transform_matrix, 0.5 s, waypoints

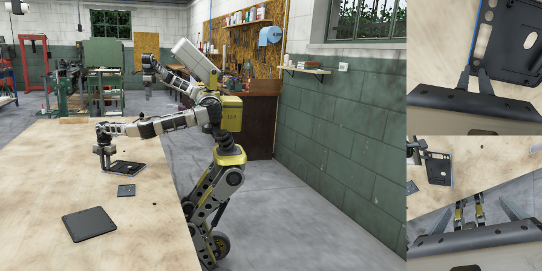R 377 -144 1118, 0 0 -100, 0 -100 0, 110. L 581 89 787, 1 0 -100, -94 34 -1, 20. Base. Camera 171 1607 1395, -6 -96 -28, -100 6 2
right matrix: 1.000 0.000 0.000 0.377 0.000 -1.000 0.005 -0.144 0.000 -0.005 -1.000 1.118; gripper: 0.110
left matrix: -0.343 -0.939 0.009 0.581 -0.939 0.343 -0.004 0.089 0.001 -0.010 -1.000 0.787; gripper: 0.020
base: 0.000 0.000 0.000

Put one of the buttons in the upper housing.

left matrix: -0.344 -0.939 0.003 0.580 -0.939 0.344 -0.005 0.089 0.003 -0.005 -1.000 0.793
